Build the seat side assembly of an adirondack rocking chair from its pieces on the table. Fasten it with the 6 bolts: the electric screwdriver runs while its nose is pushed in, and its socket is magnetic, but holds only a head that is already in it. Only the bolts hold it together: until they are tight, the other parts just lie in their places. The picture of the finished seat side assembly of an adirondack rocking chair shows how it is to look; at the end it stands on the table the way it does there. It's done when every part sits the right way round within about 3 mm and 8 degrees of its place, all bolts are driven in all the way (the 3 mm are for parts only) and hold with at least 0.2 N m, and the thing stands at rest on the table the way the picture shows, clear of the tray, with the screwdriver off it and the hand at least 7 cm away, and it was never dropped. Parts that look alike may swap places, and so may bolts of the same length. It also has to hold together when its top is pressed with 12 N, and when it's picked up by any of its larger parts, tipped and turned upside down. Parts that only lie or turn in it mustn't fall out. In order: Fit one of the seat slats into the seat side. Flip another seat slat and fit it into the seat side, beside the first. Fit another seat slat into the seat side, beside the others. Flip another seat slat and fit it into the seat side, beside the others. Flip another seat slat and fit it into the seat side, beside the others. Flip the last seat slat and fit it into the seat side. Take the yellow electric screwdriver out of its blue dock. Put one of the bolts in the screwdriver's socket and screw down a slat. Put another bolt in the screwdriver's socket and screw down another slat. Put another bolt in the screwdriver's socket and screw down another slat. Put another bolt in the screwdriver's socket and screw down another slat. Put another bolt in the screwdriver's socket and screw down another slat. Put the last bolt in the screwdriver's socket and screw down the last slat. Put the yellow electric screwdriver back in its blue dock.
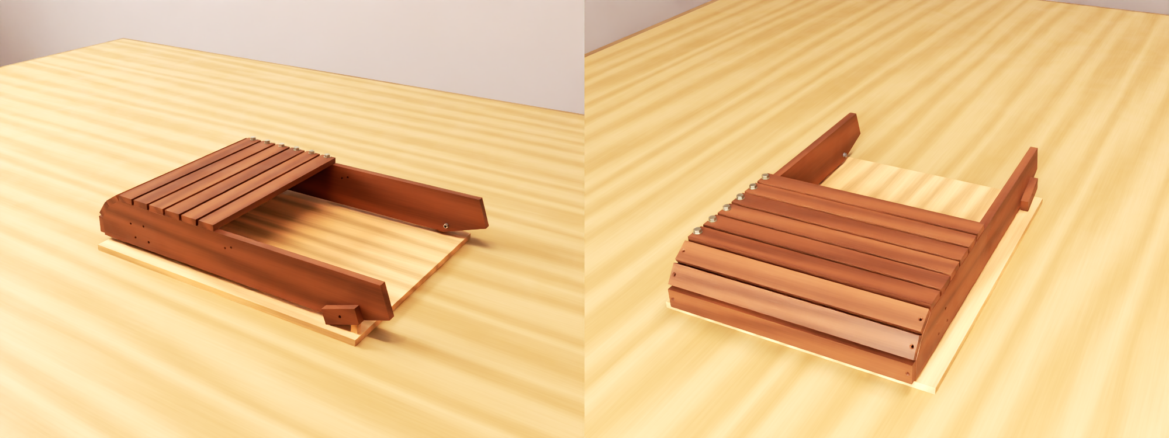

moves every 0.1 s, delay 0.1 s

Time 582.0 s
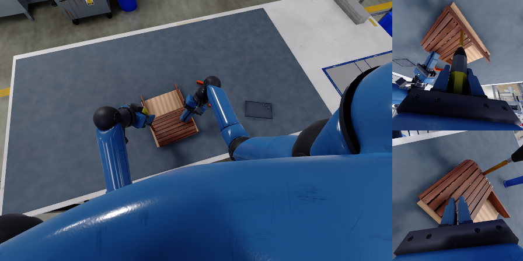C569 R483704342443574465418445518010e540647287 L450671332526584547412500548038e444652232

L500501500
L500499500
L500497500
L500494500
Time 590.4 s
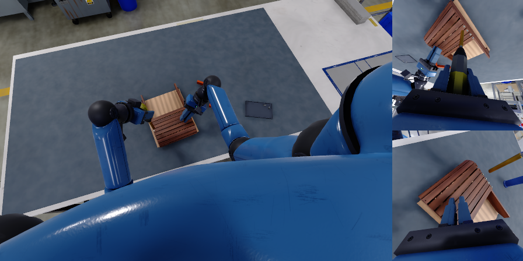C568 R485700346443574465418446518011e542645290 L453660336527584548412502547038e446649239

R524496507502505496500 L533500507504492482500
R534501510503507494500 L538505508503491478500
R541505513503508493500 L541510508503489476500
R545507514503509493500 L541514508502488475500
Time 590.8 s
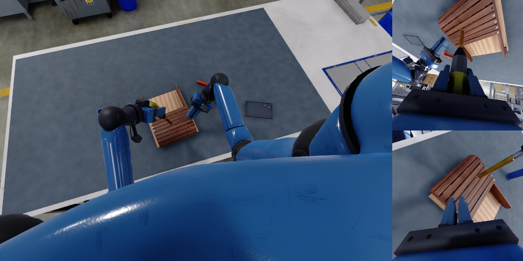C568 R495698349445579471416450522011e544646288 L467660340542572556410523537038e446649234

R547507514504509492500 L539517507500488475500
R548508515504509491500 L534517506498488477500
R547508515503509491500 L527516505498490481500
R547508515503509491500 L518513504499493487500
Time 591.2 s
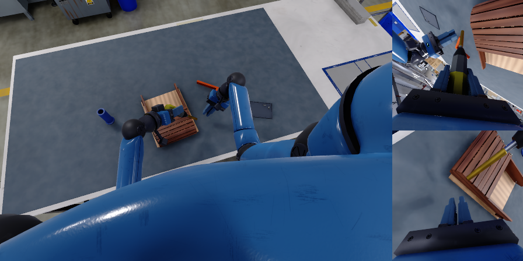C568 R515701356452586483415458532011e548647286 L484668344553554565419555521038e445649227

R548508515503509491500 L511509501499496492500
R548508515502508491500 L505504500499498496500
R548507515502508490500
R548507515502508490500
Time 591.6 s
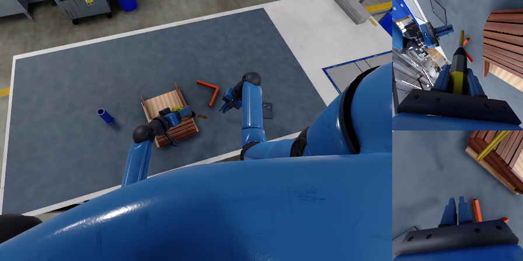C568 R537705362462592492415468542011e552646287 L489672345555548568426566514038e445649226

R548508515501507490500
R549507515501507490500
R549507515501507490500
R549507515501507491500
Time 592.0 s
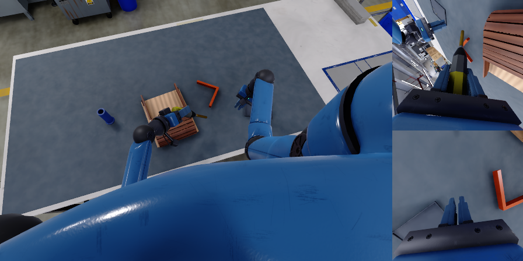C568 R558708369475597498417479551011e556645292 L489672345555548568426566514038e445649226

R548507514501507491500
R548506513500507490500
R548506513499507490500
R543505512500506492500
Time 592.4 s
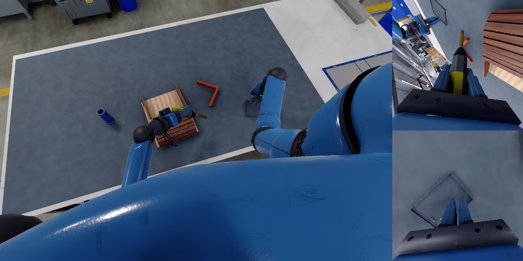C568 R577711374486599500420489559011e562641300 L489672345555548568426566514038e445649226

R536505510500504493500
R525503507500503494500
R515501504500502496500
R507500502
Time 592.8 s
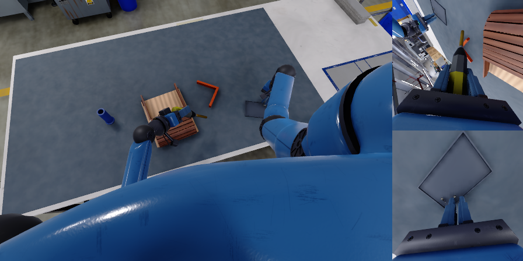C568 R596714379498600500425499566011e567637307 L489672345555548568426566514038e445649226

hold
hold
hold
hold
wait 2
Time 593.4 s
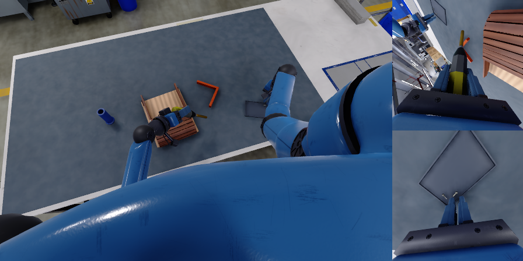C568 R598714380500600500425500566011e568636308 L489672345555548568426566514038e445649226

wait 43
R499500499
R498500497
R496501495500501500500
R493503493500502500500
R492504491500502500500
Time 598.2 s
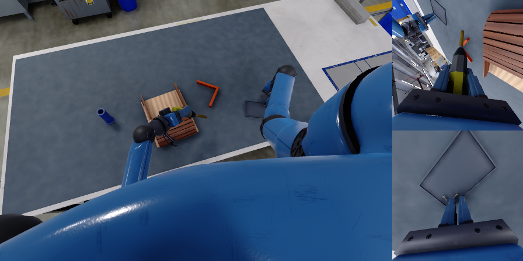C568 R597714379500600500425500567011e567637307 L489672345555548568426566514038e445649226

R492504491500502500500
R492504492
R495505494500501500500
R497506496
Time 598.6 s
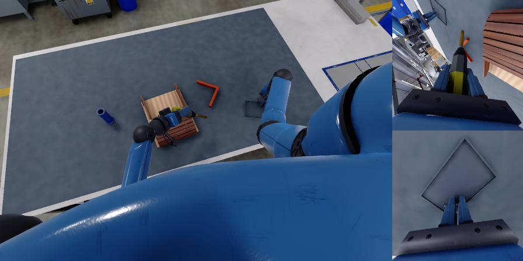C568 R593716375500600500427500569011e565639303 L489672345555548568426566514038e445649226

R499504499
R500502500
R500501500
R500501500500500500489
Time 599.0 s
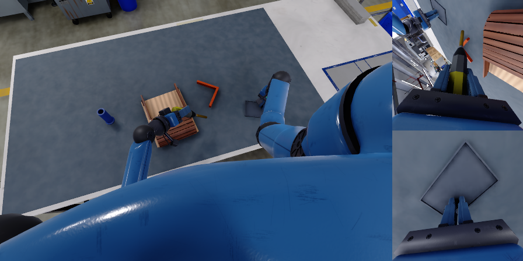C568 R592718374500600500428500569010e564640302 L489672345555548568426566514038e445649226

hold
hold
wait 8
R500500499
R500499499
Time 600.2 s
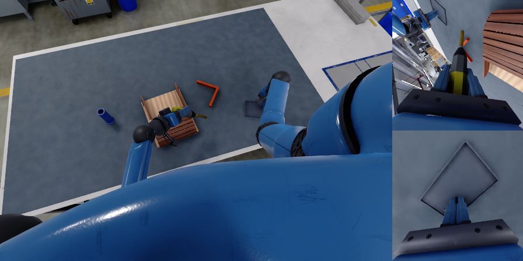C568 R592718375500600500428500569006e564640303 L489672345555548568426566514038e445649226

R498498498
R496498494
R493498491
R492499489
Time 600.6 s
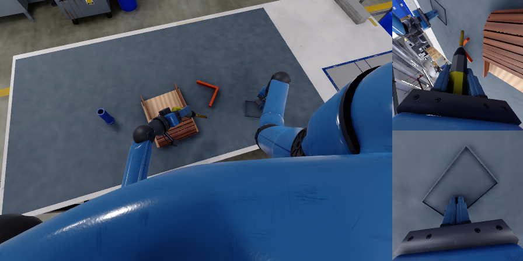C568 R591718372500600499428500569006e563641301 L489672345555548568426566514038e445649226

R493499489
R494501491
R495501494
R497502496
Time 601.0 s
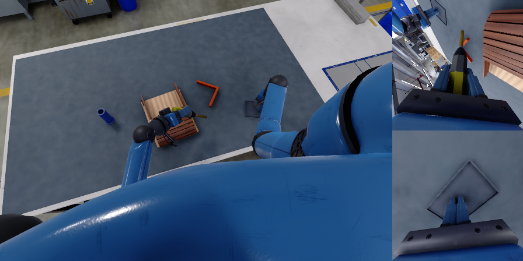C568 R588718369500600499428500569006e561643296 L489672345555548568426566514038e445649226

hold
R500501500
R500500500500500500514
R500500500500500500505
hold
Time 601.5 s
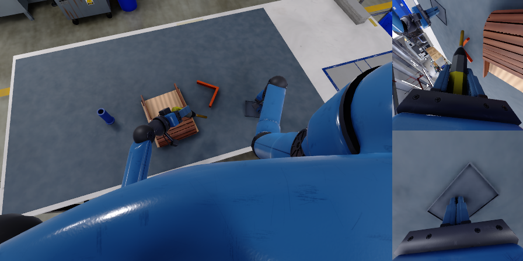C568 R588718368500600499428500569006e561643295 L489672345555548568426566514038e445649226

hold
hold
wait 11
R500498500
R501494501500501500500
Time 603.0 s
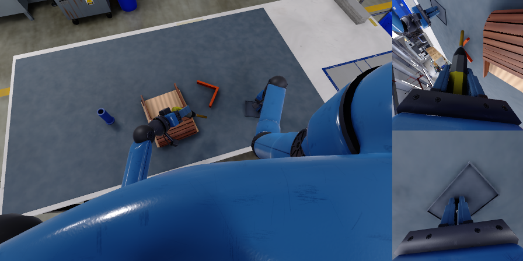C568 R587718368500600499428500569011e561643295 L489672345555548568426566514038e445649226

R503490502500502500500
R506488504500504500500
R509489507500507500500
R511493509500508500500
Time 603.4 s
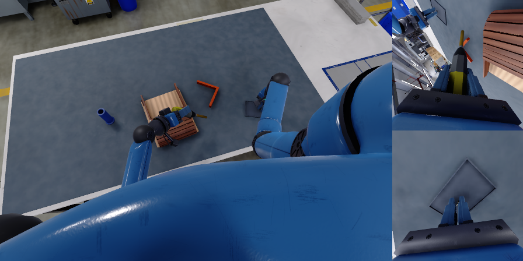C568 R589714370500600499431500573011e561643295 L489672345555548568426566514038e445649226

R512498509500507500500
R510502507500506500500
R506504504500505500500
R503502502
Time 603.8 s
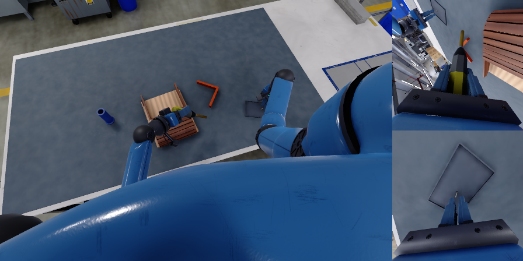C568 R594714373500600499439501579011e564641300 L489672345555548568426566514038e445649226

hold
hold
hold
R500500500
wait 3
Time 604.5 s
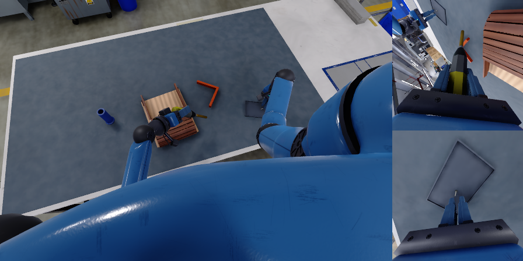C568 R594714374500600499440501580011e565640301 L489672345555548568426566514038e445649226

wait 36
R500499499500501500500
R500497499500503500500
R500495499500507500500
R501494498500513500500
R502496497500517500500
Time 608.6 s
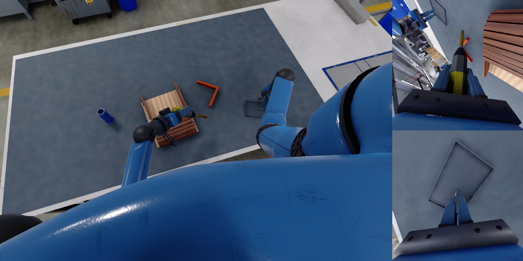C568 R594713373500600499445501583011e564640301 L489672345555548568426566514038e445649226

R502500496500519500500
R502503497500518500500
R502504498500513500500
R501504499500508500500
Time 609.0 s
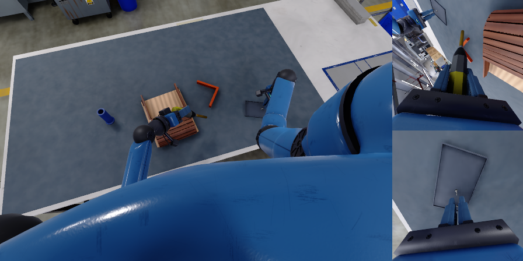C568 R595713372500600499469501595011e564641300 L489672345555548568426566514038e445649226

R500503499
R500500500500501500500
hold
hold
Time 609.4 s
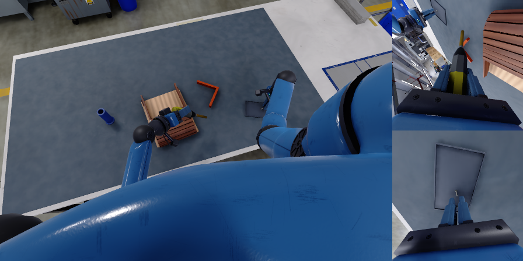C568 R595714372500600499477501597011e565641300 L489672345555548568426566514038e445649226

R500500499
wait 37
R499502500
R497505499500501500500
R496507499
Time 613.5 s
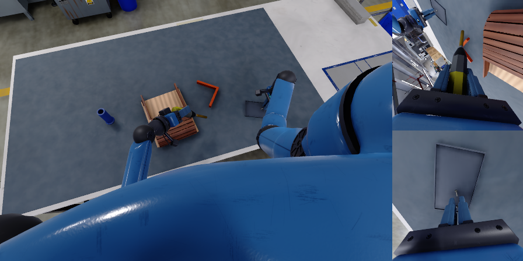C568 R595715372500600499477501597011e565641300 L489672345555548568426566514038e445649226

R497508499501501500500
R498506499
R499504499
hold
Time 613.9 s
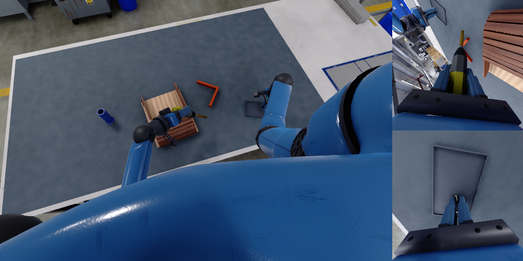C568 R594718371500600500478500598011e564641299 L489672345555548568426566514038e445649226

hold
R500501500500500500489
hold
hold
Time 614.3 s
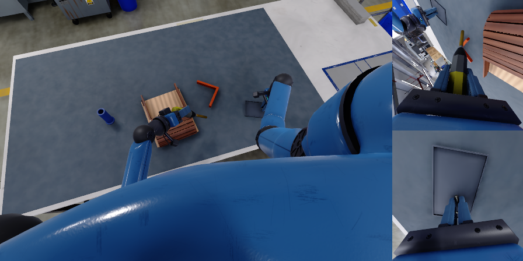C568 R594718371500600500478500598008e564641300 L489672345555548568426566514038e445649226

hold
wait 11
R500499500
R500497500
R495492499500500501500
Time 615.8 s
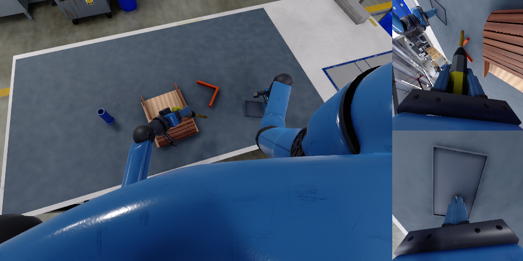C568 R594718371500600500478500598002e564641300 L489672345555548568426566514038e445649226

R489489496500500503500
R481489494500500505500
R473489492500500507500
R467490491499500508500
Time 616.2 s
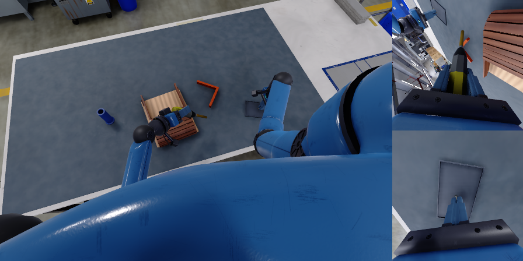C568 R587714370494600500478499598002e562642297 L489672345555548568426566514038e445649226

R464491490499500509500
R463492489499500510500
R462493489499499510500
R462494489498499510500
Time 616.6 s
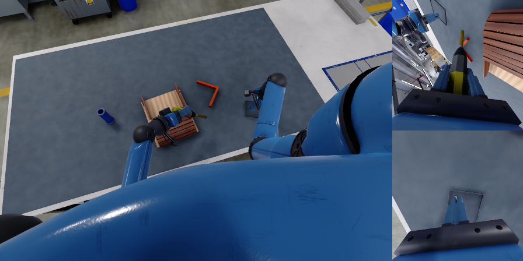C568 R571710365481598499478497598002e558645291 L489672345555548568426566514038e445649226

R462495489498499510500
R462496489498499510500
R461497488497499510500
R461497489497498510500
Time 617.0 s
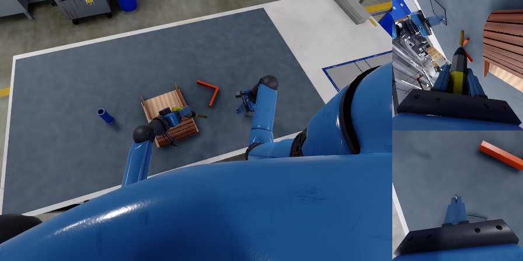C568 R554708360467594495477497597002e555647286 L489672345555548568426566514038e445649226

R460498489497498510500
R460500488497498510500
R462501489496498510500
R464500489496498509500
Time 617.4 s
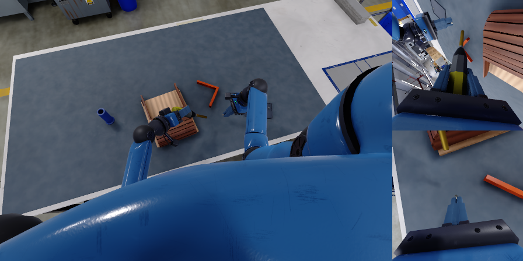C568 R537707355454588490474498597002e552647283 L489672345555548568426566514038e445649226

R467499490497498508500
R473498492498499506500
R480497494498499504500
R488497496499499503500
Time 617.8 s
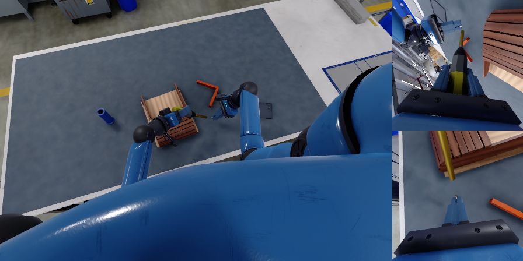C568 R524707352446583485472500596002e551648281 L489672345555548568426566514038e445649226

R494497498
R498498499
hold
hold
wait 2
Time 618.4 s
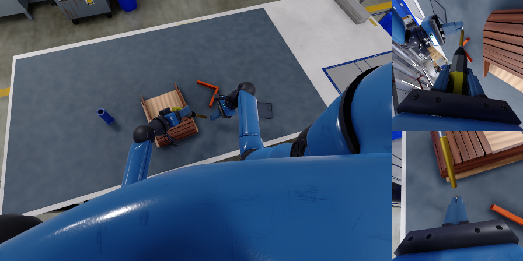C568 R521706351444581483472500596002e550648281 L489672345555548568426566514038e445649226

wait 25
L501500499
L504502500
L507504501
L507505501
L505505501
